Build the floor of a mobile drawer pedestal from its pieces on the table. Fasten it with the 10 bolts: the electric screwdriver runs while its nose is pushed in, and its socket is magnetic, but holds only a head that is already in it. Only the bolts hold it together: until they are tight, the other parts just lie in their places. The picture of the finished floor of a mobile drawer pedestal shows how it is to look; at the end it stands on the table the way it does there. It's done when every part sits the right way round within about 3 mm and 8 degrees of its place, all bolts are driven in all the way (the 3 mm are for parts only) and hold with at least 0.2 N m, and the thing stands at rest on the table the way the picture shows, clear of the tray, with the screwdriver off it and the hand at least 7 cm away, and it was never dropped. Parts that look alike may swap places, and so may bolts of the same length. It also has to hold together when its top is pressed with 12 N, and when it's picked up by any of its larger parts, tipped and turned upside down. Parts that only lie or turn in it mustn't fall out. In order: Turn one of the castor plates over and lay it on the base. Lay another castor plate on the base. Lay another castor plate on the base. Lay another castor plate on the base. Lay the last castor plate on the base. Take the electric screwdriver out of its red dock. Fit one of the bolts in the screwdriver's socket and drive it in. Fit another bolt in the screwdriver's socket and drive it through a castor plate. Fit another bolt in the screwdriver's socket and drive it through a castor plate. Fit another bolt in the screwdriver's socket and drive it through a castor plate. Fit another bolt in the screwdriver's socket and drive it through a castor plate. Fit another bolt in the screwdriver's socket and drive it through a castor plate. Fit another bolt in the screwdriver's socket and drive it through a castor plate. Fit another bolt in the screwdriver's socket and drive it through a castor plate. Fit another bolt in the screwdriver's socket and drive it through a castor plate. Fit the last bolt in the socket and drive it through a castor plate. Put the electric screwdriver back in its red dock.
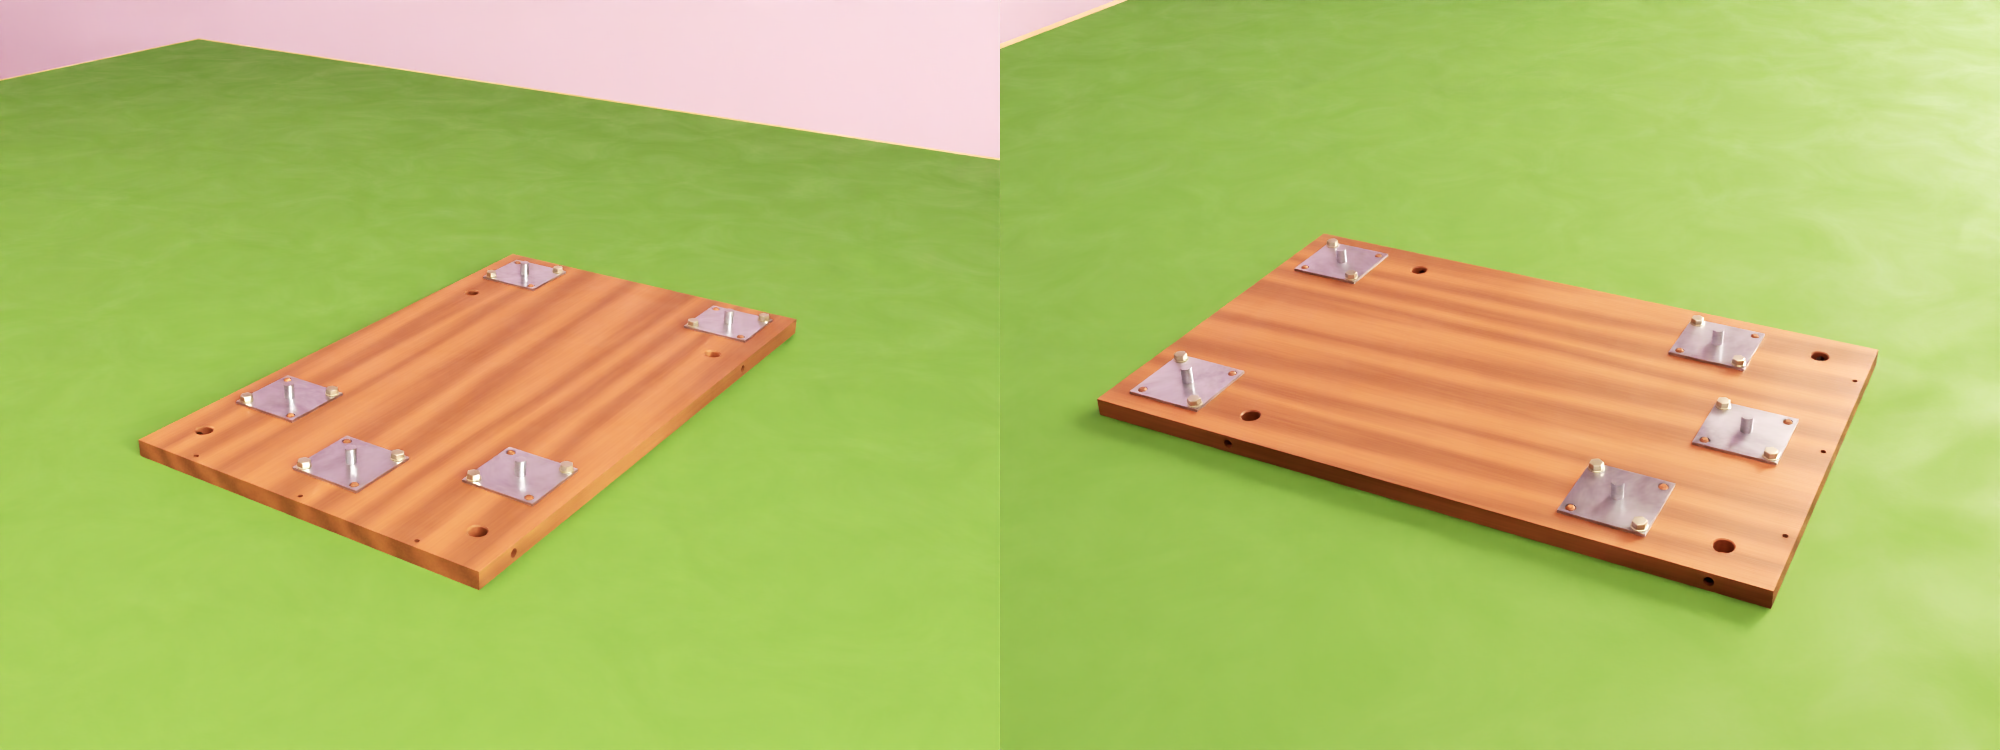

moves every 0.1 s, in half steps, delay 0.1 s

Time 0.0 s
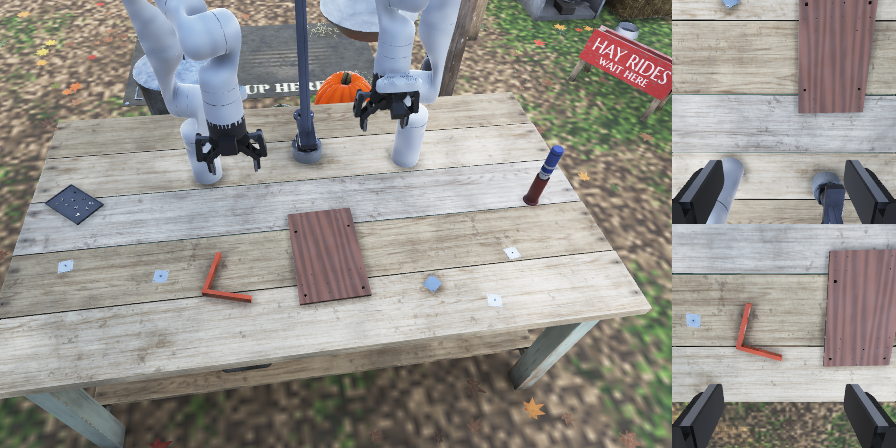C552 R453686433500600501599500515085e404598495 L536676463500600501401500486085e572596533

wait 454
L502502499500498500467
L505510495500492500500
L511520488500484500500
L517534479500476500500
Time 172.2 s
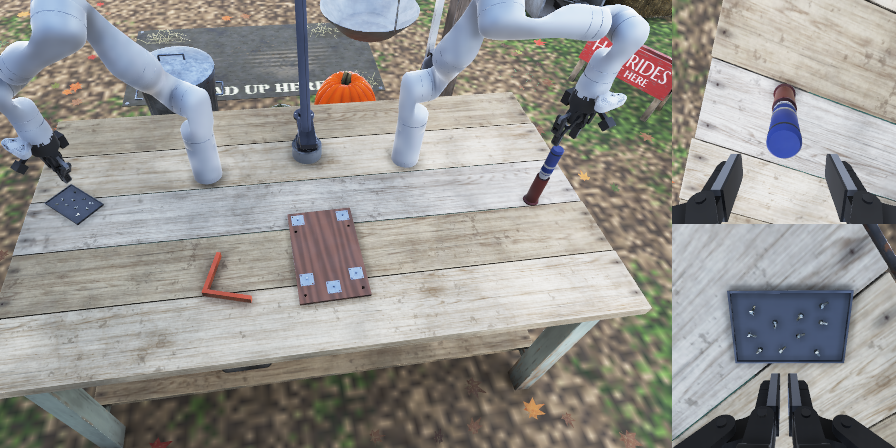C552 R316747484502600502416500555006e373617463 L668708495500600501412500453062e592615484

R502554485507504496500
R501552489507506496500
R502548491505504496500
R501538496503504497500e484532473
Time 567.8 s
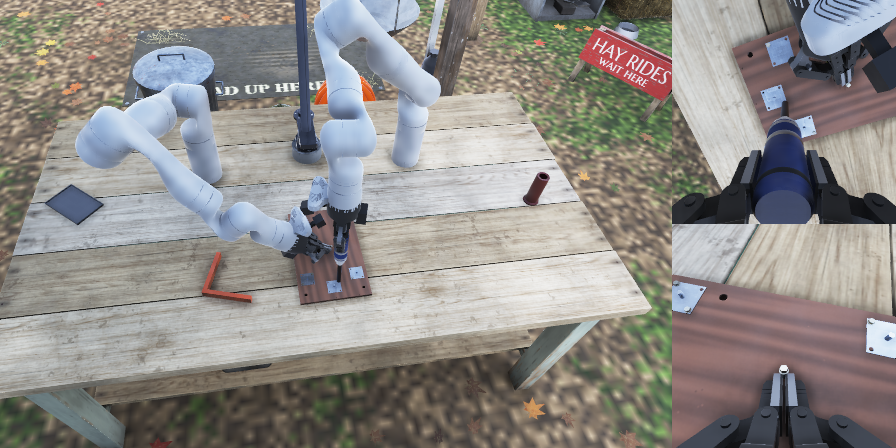C552 R504767439566570528540499408002e397655423 L513725415501600499515501599034e510629493

hold
hold
hold
hold
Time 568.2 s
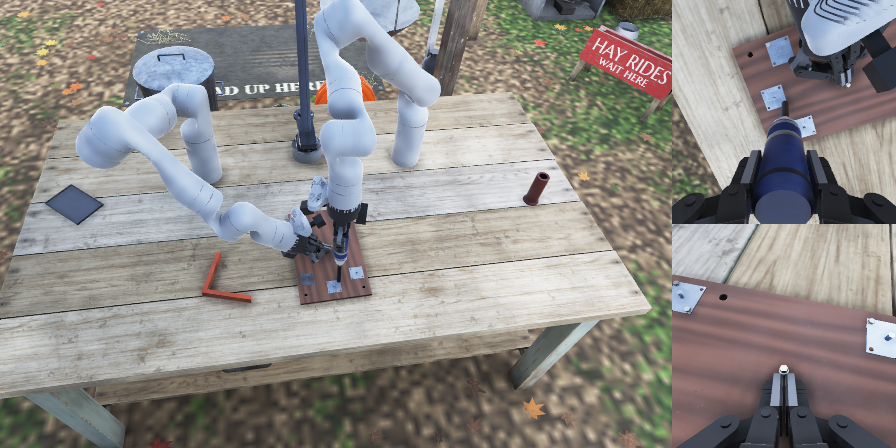C552 R504767439566570528540499408002e397655423 L513725415501600499515501599034e510630493

hold
hold
hold
hold
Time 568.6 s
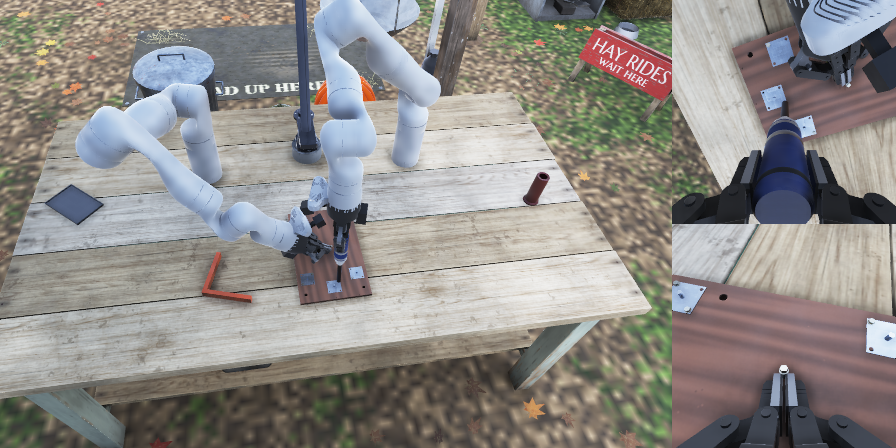C552 R504767439566570528540500408002e397655423 L513725415501600499515501599034e511629493

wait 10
L500506500
L498496501
L501482502498506501500
L507464510497520505500
L515440523495532510500
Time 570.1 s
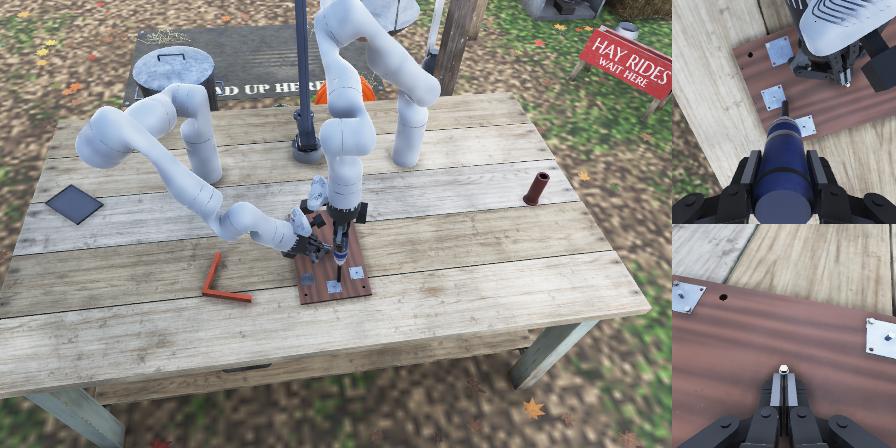C552 R504767439566570528540500408002e396655423 L513724415501600498517502599034e511629494

L523434545493540512500e576422553
R500506500 L523442566491548513500
R501500502 L526442578487552514500e608412588
R501492502 L527446586487554514500
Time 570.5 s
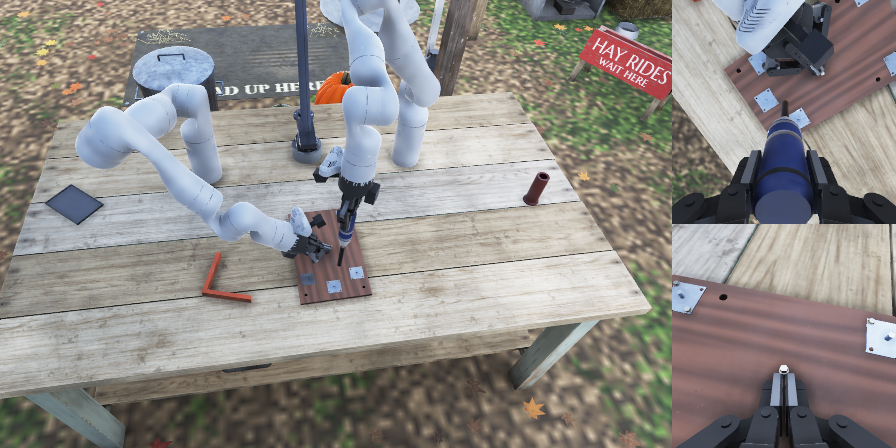C552 R504767439566570528540500408002e396655423 L518712424491599494544509589034e525614505

R500484500 L528456582485554513500e630436583
R499480498 L525466574483554513500e633452572
R499482498 L520482557482550511500
R500482500 L515496544482544511500e577484543
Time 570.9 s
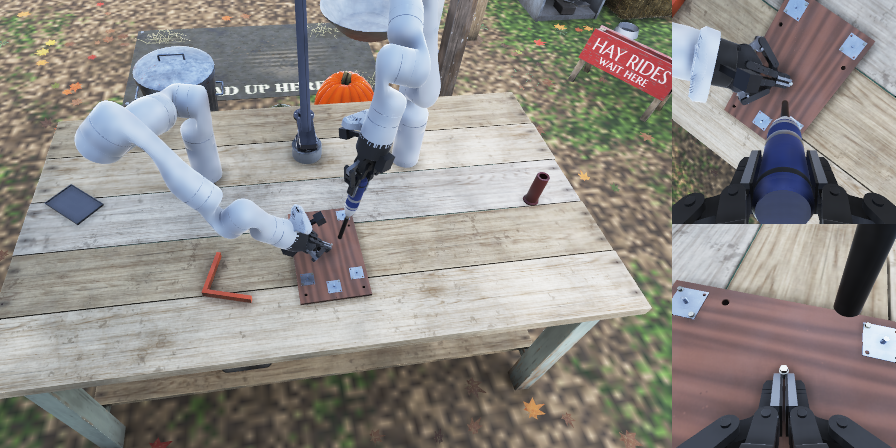C552 R504765439566570528539500408002e397652424 L523704439480597490571522567034e552599523

R500484500 L511508530486536508500
R500484500 L513512515485530506500e537496514
R500482500 L510514505487526506500
R500482500 L507508502493516504500
